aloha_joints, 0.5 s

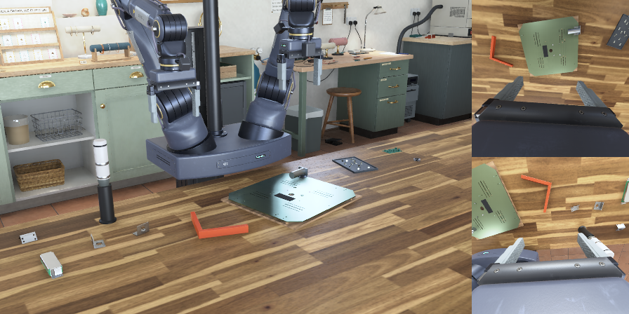R joints 4 -3 -3 103 -20 78 -2, 352 -330 299, -1 0 -100, 0 -100 0, 110. L joints -39 31 -5 71 -14 90 37, 446 9 360, 0 0 -100, 0 100 0, 110. Torso joints 481. Base. Camera 1580 -898 614, -81 50 -31, 53 85 -2
[-0.689, 0.538, -0.080, 1.235, -0.243, 1.577, 0.640, 1.00, 0.065, -0.045, -0.045, 1.801, -0.357, 1.360, -0.039, 1.00, 0.481, 0.000, 0.000, 0.000]

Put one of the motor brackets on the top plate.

[-0.687, 0.530, -0.080, 1.243, -0.243, 1.575, 0.638, 1.00, 0.061, -0.050, -0.040, 1.806, -0.359, 1.362, -0.031, 1.00, 0.481, 0.034, -0.062, 0.000]
